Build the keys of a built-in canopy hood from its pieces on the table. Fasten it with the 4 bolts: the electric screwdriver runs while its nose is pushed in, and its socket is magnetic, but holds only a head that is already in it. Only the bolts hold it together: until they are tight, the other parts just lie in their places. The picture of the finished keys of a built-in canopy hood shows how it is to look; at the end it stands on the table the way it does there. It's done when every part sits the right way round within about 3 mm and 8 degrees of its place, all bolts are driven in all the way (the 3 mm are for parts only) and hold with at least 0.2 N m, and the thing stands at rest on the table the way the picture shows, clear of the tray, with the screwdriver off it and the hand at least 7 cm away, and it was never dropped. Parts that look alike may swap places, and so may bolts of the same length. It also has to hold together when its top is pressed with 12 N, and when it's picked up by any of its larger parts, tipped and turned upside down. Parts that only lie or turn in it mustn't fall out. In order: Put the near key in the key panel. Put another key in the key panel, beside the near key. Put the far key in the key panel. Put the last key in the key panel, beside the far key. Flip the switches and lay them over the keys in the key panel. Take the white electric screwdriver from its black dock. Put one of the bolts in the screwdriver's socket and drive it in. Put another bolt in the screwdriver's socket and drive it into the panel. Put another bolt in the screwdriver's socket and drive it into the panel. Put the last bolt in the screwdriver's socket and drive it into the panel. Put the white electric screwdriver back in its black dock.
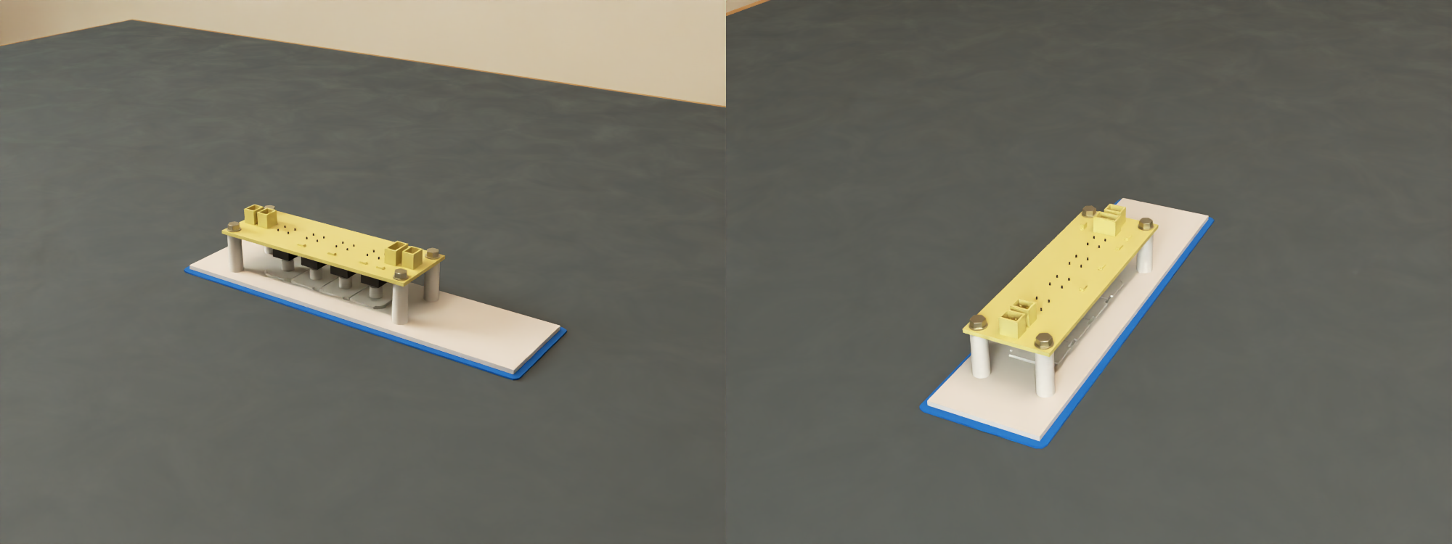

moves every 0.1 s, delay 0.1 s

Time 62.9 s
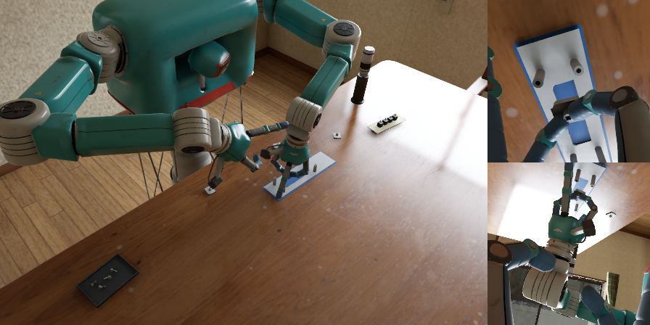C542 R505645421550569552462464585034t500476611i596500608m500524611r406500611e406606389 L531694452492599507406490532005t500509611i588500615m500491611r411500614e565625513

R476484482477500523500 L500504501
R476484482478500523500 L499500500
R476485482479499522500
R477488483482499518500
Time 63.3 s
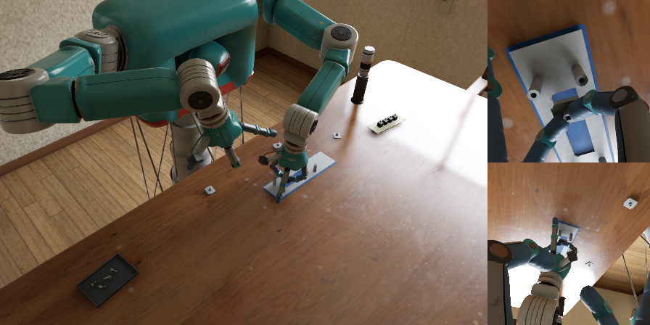C542 R494640412522595523471484594034t500476611i596500608m500524611r407500611e410592391 L531698452493599507406491533005t500509611i588500615m500491611r411500614e564627512

R479492485486500514500 Lm500503498
R483497489491500509500
R488500493495499505500
R493501497
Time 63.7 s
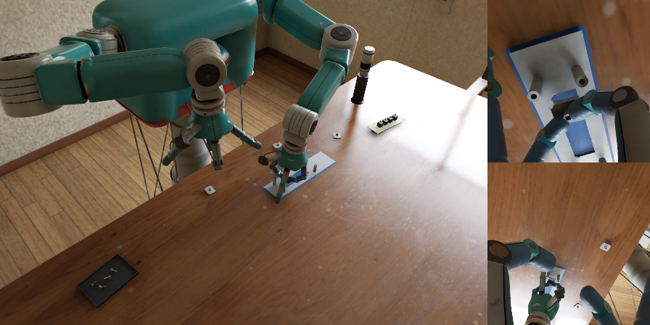C542 R485637405502600502473499596034t500476611i596500608m500524611r406500611e413587393 L531698452493599507406491533005t500509611i588500615m500491611r411500614e564627512

R498501499500500501500 L500498501
hold
R500499501
hold
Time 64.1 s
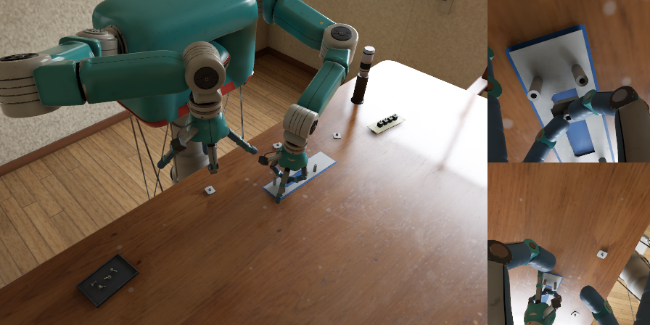C542 R484638403500600500473499596034t500476611i596500608m500524611r406500611e412587393 L531698452493599507406491533005t500509611i588500615m500491611r411500614e564627512

hold
hold
hold
hold
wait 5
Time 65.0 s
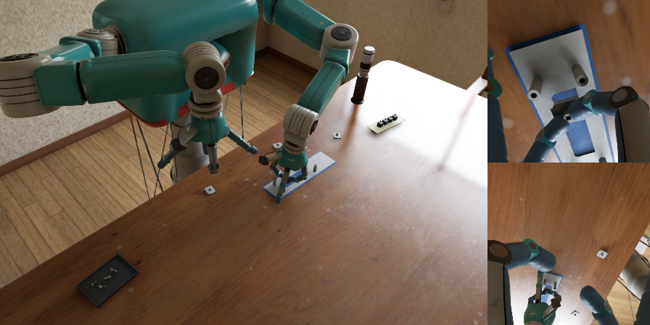C542 R484638403500600501473499596034t500476611i596500608m500524611r406500611e412587393 L531698452493599507406491533005t500509611i588500615m500491611r411500614e564627512

hold
L499500501
L499503501
L500504502500501499500
L500503501
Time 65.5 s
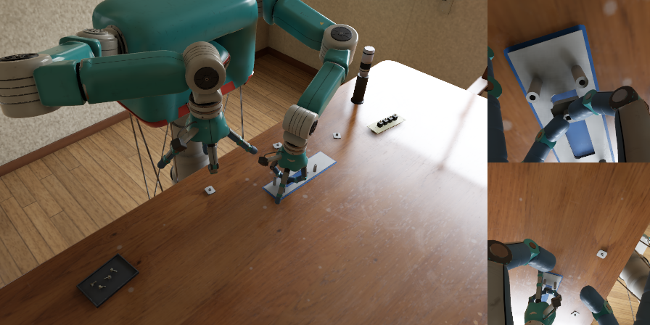C542 R484638403500600501473499596034t500476611i596500608m500524611r406500611e412587393 L531699452493599507406491533005t500509611i588500615m500491611r411500614e564628512

L499502501
L500501501
L500501501
L500501500
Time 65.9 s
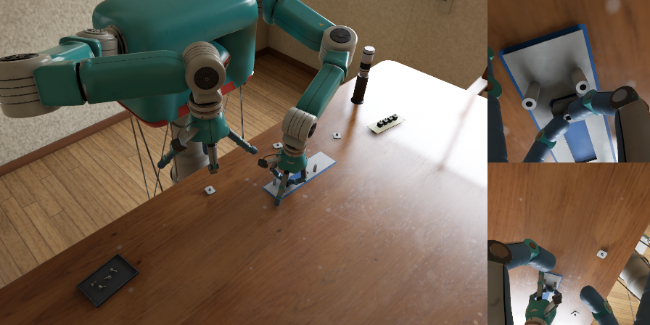C542 R484638403500600501473499596034t500476611i596500608m500524611r406500611e412587393 L531701452494600507406491534005t500509611i588500615m500491611r411500614e564628512

hold
L500499500t500499500
L501499499
hold
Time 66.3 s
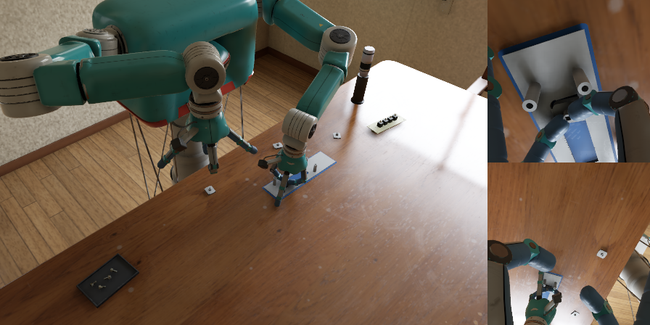C542 R484638403500600500473499596034t500476611i596500608m500524611r406500611e412587393 L531701452494600507406491534005t500509611i588500615m500491611r411500614e564629512

L500499500499500499500
L500500501496500496500
L499500501494500495500
L498499500495499496500
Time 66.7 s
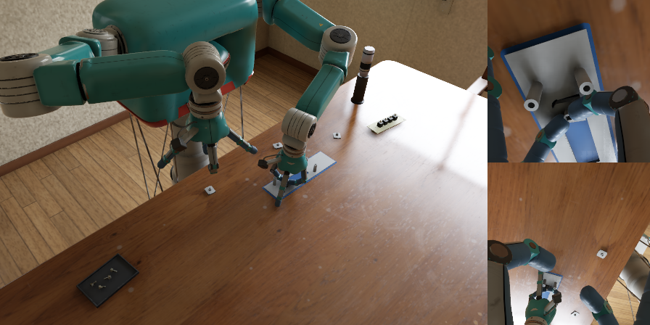C542 R484638403500600500473499596034t500476611i596500608m500524611r406500611e412587393 L531701452496600505406494534005t500509611i588500615m500491611r411500614e564628512

L497499500497499497500
L498499500m500502499
hold
hold
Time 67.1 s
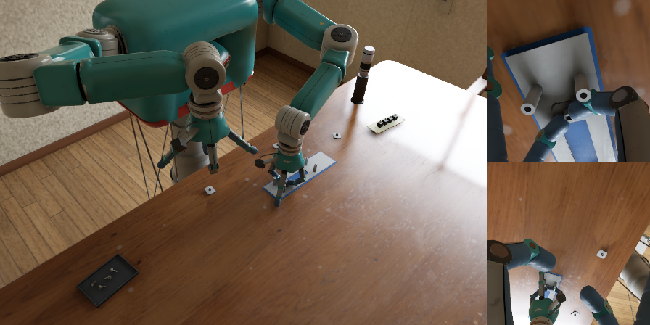C542 R484638403500600501473499596034t500476611i596500608m500524611r406500611e412587393 L531702452500600500406500534005t500509611i588500615m500491611r411500614e565628513

L499499500
hold
hold
Li503500498m500502499
Lt500499500i501500499m500501500
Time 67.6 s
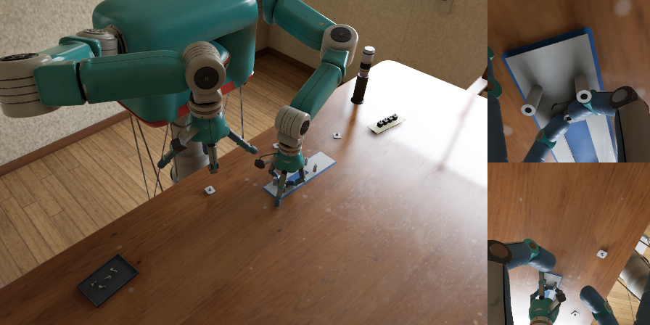C542 R484638403500600500473499596034t500476611i596500608m500524611r406500611e412587393 L531702452500600500406500534005t500509611i588500615m500491611r411500614e565628513

Lt500501500i501500500m500499500
Lt500503500m500497500
Lt500504500i499500501m500496500
Li499500501
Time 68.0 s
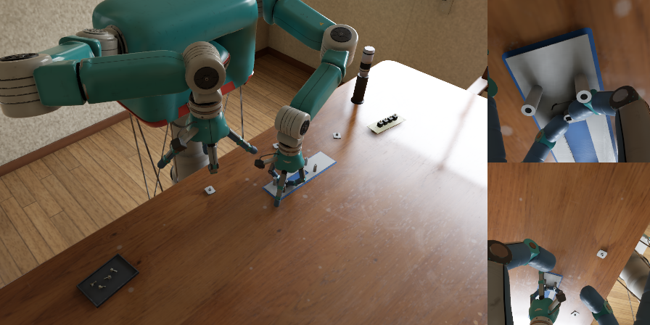C542 R484638403500600500473499596034t500476611i596500608m500524611r406500611e412587393 L531702452500600500406500534007t500510611i589500614m500490611r411500614e565628513

Lt500503500m500497500
hold
Lt500502501
L500496501
L500492501
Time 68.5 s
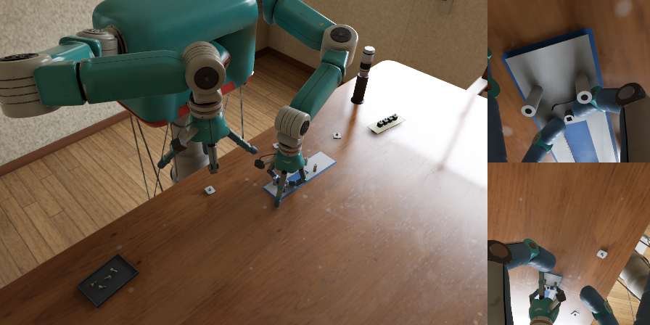C542 R484638403500600501473499596034t500476611i596500608m500524611r406500611e412587393 L531702452500600500406500534014t500513610i588500615m500486610r411500614e564628513

L500485500i502500499r499500499
L500480500i505500496r496500497
L500480501r495500496
L499483501i504500497m500500501r495500496
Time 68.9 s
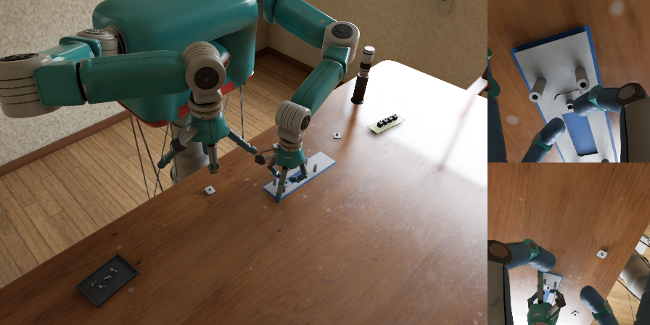C542 R484638403500600501473499596034t500476611i596500608m500524611r406500611e412587393 L531697452500600500406500534015t500514611i589500615m500486610r410500613e565625513

L499490501i503500497r496500497
Li503500497
Li503500497
Li502500498
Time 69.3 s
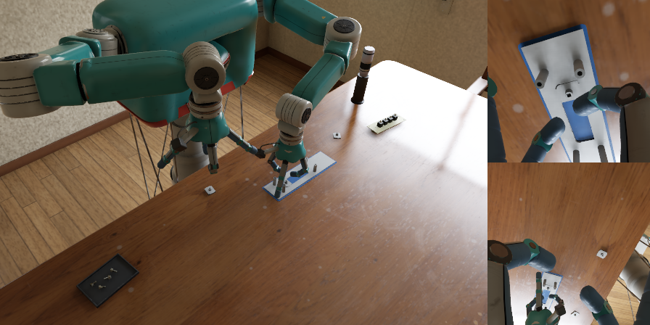C542 R484638403500600501473499596034t500476611i596500608m500524611r406500611e412587393 L531693452500600500406500534015t500514611i591500613m500486611r404500609e566623513

hold
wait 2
Li504500497
hold
hold
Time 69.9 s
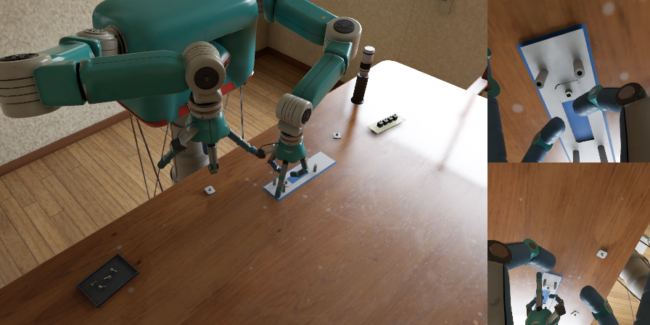C542 R484638403500600501473499596034t500476611i596500608m500524611r406500611e412587393 L531693452500600500406500534015t500514611i590500614m500486611r404500609e566623513

Li503500497
Li503500497
Li503500497
hold
Li503500497
Li503500497
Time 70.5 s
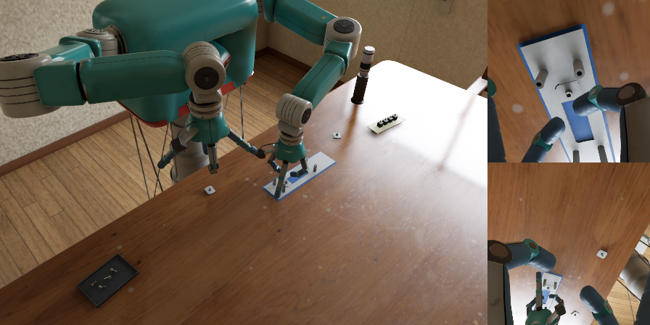C542 R484638403500600501473499596034t500476611i596500608m500524611r406500611e412587393 L531693452500600500406500534015t500514611i593500612m500486611r404500609e566623513

hold
hold
hold
hold
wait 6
